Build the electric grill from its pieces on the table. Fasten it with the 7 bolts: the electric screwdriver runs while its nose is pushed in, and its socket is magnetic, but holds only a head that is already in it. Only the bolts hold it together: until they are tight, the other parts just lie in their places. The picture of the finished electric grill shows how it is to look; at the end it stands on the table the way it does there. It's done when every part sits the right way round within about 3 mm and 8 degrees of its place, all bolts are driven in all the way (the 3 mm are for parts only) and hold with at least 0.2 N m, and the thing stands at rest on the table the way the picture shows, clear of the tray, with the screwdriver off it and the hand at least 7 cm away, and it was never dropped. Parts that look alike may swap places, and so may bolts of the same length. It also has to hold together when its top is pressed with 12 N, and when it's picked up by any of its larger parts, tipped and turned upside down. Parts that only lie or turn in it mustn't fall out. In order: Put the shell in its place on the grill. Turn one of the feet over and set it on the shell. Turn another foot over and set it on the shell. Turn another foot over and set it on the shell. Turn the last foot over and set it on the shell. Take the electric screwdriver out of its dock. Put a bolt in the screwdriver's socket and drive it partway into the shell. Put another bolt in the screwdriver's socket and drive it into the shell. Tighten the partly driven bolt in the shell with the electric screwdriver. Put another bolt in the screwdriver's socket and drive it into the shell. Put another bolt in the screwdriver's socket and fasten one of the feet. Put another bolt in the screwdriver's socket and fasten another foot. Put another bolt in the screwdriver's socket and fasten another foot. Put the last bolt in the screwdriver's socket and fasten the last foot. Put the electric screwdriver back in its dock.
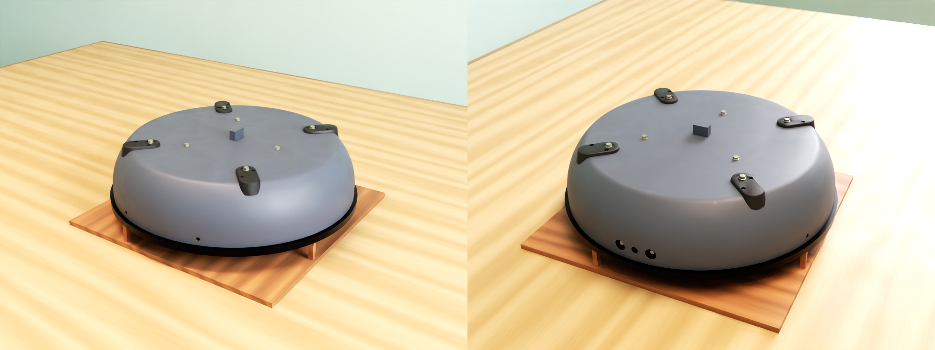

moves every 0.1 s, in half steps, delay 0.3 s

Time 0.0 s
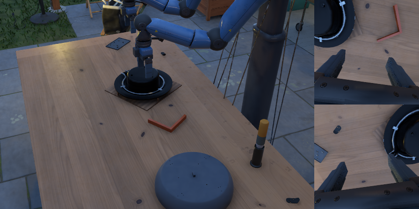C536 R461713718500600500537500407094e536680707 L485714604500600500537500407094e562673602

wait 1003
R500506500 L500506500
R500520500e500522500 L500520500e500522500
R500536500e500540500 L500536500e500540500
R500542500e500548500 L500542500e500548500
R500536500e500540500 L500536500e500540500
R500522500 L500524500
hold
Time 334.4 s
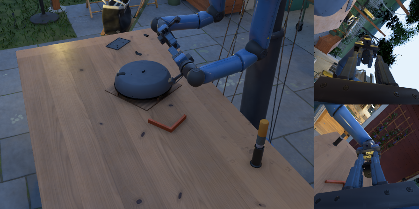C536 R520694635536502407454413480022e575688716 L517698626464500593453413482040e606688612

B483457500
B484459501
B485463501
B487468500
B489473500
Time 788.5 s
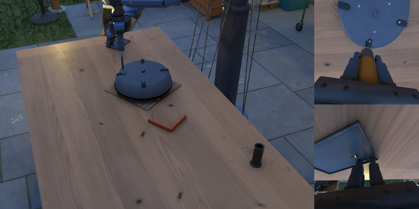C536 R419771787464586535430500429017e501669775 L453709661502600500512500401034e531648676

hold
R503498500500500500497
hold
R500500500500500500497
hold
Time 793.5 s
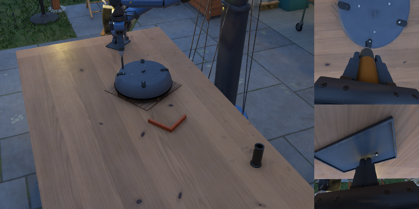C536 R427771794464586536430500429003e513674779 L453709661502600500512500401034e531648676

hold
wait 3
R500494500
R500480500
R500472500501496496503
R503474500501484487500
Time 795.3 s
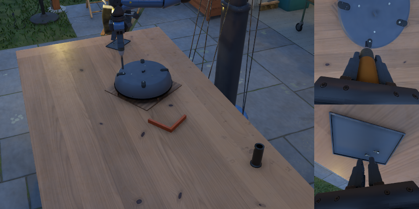C536 R426765792476597506503506400009e512673784 L453709661502600500512500401034e531648676

R497498497496474504500
R500498500499488501500
hold
hold
hold
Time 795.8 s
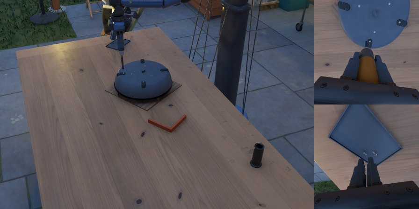C536 R425764792476596489541500409009e510673786 L453709661502600500512500401034e531648676

hold
R500500500
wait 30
R501502499499490501500
R499508496496476504503
R496510496496468507503
R497510497496464507503
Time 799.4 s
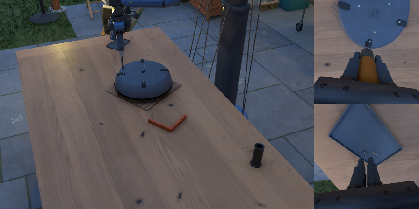C536 R425764792476596489543500410009e510672786 L453709661502600500512500401034e531648676

R497512497494464506496
R497514497494466506500
R499514499499478504500
R501514499
R501512499
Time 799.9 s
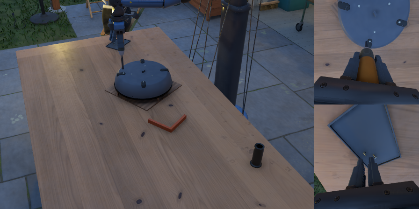C536 R424768790476594477569500428012e503670789 L453709661501600500512500401034e531648676

R503512500499500499493
hold
R501504501
hold
hold
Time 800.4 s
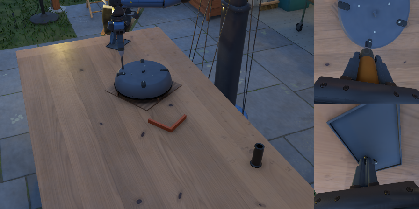C536 R424771790477594475574500433002e499667791 L453709661501600500512500401034e531648676

hold
R501502501
R500494500
R500482500
R503470494497504500500
R507462487493510499500
R522468466483524492500
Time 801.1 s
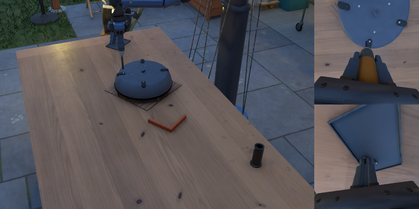C536 R424770790477594475574500433002e501668790 L453709661502600500512500401034e531648676

R534480441470542485500
R540488430464550479500
R540490427464552477500
R540490427464550474500
R538490429464548471500
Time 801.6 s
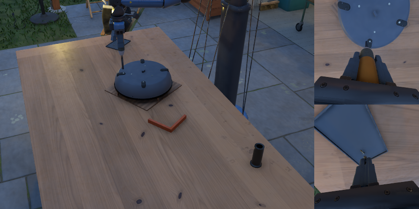C536 R429763781477591465555482418002e513674786 L453709661502600500512500401034e531648676

R537490427464548468500
R536488429465546467500
R537488430467544462500
R536490431468544461500
R537488433470542460500
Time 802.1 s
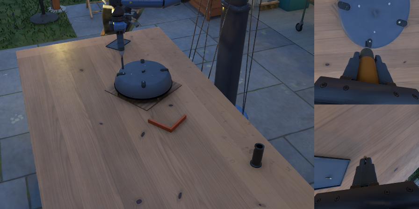C536 R440760761480582446503446416002e523676783 L453709661502600500512500401034e531648676

R538486434470540457500
R538484434468538455500
R537484436469538454500
R537486436472536451500
R536488434474534450500
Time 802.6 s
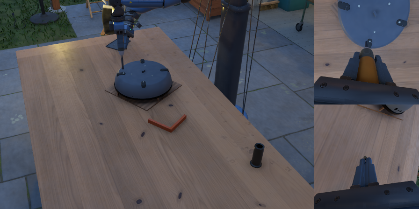C536 R450757742485571431449435444002e529677781 L453709661502600500512500401034e531648676

R537488433474532447500
R538488434474530447500
R536488437476528447500
R534488439479526447500
R527490451484520456500
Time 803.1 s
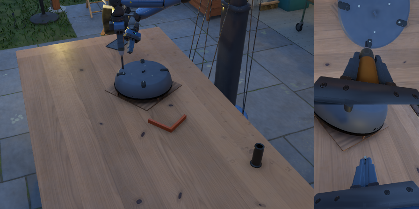C536 R460754723491557418409461483002e532677780 L453709661502600500512500401034e531648676

R519494469490514470500
R510496484493508485500
R504498496
hold
hold
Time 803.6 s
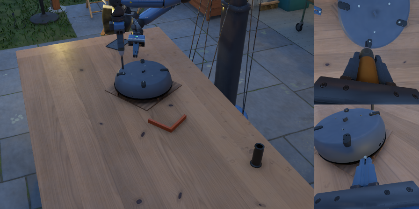C536 R467752710494546412400499506002e532677779 L453709661502600500512500401034e531648676

hold
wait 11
R501498501503500500500 L503496506
R501500501513500498500 L506492520500498500500
R501500501518500498500 L512488539500494500500
R503498503511500500500 L518484562500492500500
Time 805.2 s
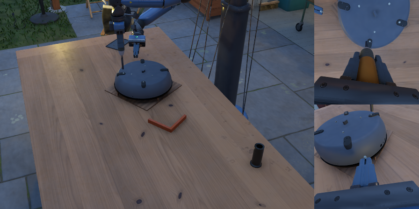C536 R467752710494546411400499506002e533677779 L453709661502600500512500401034e531649676

L523486580500492500500
L523490592500490500500
L523494597500488500500
L526500597500488500500
L528504591501490499500
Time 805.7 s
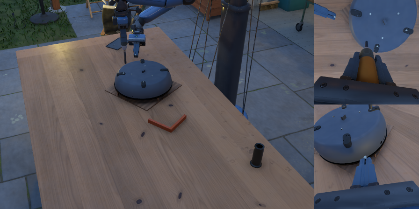C536 R467752710495554416400500506002e535678779 L457707674501600500518500402034e536654682

R500500500 L526508586501490499500
L521508576500492500500
L514506555501494501500
L509504534
L505500515
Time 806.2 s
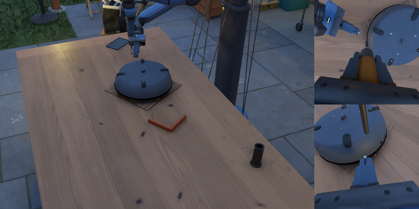C536 R467752710495554416400500506002e535678779 L464708700502600500528499404034e542659693

hold
hold
hold
hold
hold
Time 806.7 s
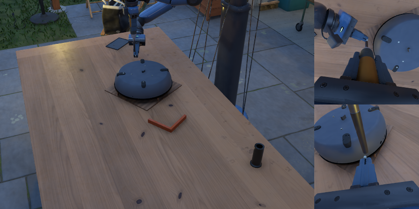C536 R467752710495554416400499506002e535678779 L466709708501600500531500405034e544661697

hold
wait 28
R497492500
R494484500
R496482501
R499484501
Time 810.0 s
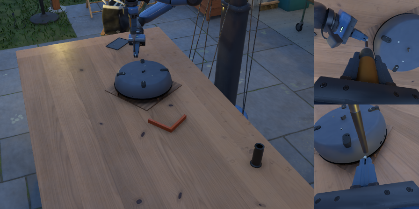C536 R467752710495554416400500506002e535678779 L466709708501600500531500405034e544661697

R499486499
R501490499
R503494500
R501496501
hold
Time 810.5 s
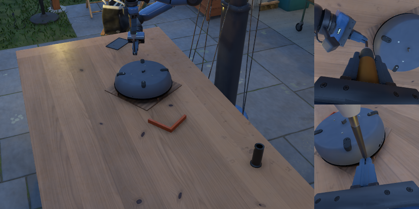C536 R466747710495554416400499506002e536678780 L466709708501600500531500405034e544661697

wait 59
R501500499500500500514
R501500499500500500508
hold
hold
hold
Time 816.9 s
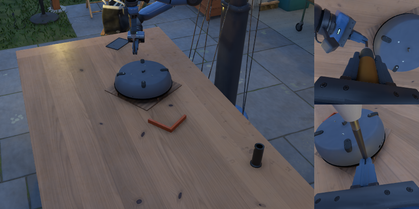C536 R466747710495554416400500506002e537678780 L466709708501600500531500405034e544661697

hold
hold
hold
R500498503
R502496513
R503494520 L501494499
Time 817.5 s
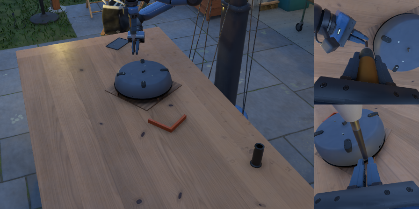C536 R466747710495554416400500506010e537678780 L466709708501600500531500405034e544661697

R503492523 L503484497
R502494521 L507476490
R502496513 L521486464
R500498503 L533500440
L538508431
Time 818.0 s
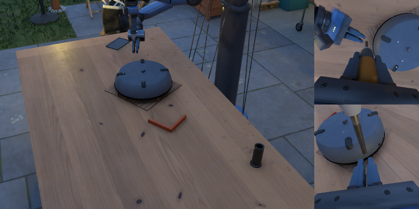C536 R467746714495554416400500506010e539678781 L466707708501600500531500405034e544661696

L536510434
L527508449
L516502469
L507500487
L501498499
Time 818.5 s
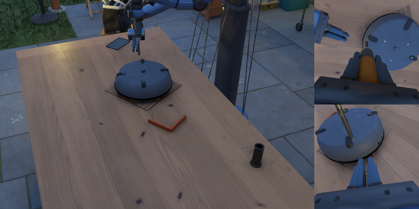C536 R467746715495554416400500506010e539678781 L475708692501600501531501405034e553667689

L501498501499498499500
hold
hold
hold
L500496500
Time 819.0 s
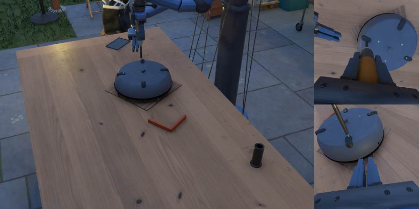C536 R466746715495554416400500506010e539678781 L476709689502600500532500405034e554667689

hold
hold
hold
hold
hold
hold
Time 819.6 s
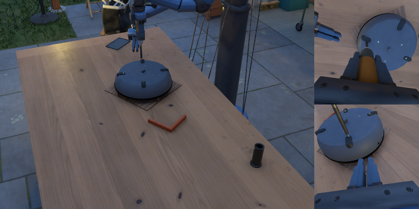C536 R466746715495554416400500506010e539678781 L476709689502600500532500405034e554667689

hold
hold
hold
hold
hold
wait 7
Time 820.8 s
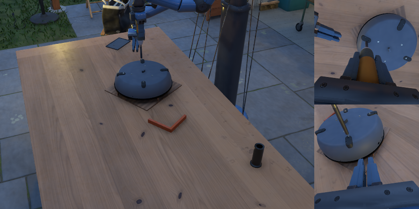C536 R466746715495554416400500506010e539678781 L476709689502600500532500405034e554667689

hold
hold
hold
hold
hold
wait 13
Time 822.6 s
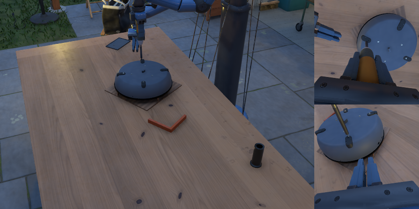C536 R466746715495554416400500506010e539678781 L476709689502600500532500405034e554667689

hold
hold
hold
hold
hold
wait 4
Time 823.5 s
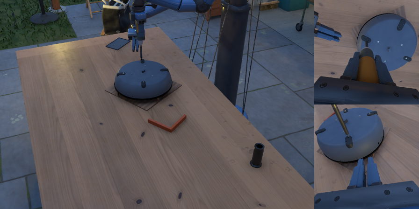C536 R466746715495554416400500506010e539678781 L476709689502600500532500405034e554667689

hold
hold
hold
hold
hold
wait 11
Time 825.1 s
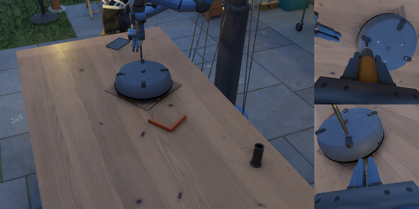C536 R466746715495554416400500506010e539678781 L476709689502600500532500405034e554667689

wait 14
L506502494
L508506489
L507508490
L504506496
L503506500
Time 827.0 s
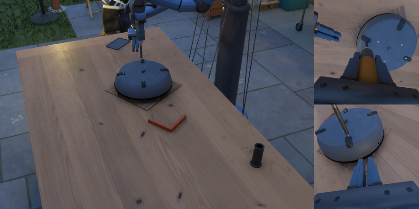C536 R466746715495554416400500506010e539678781 L477710688502600500531500405034e554667688

L501504501
L501502501
L501502501
L500502500
hold
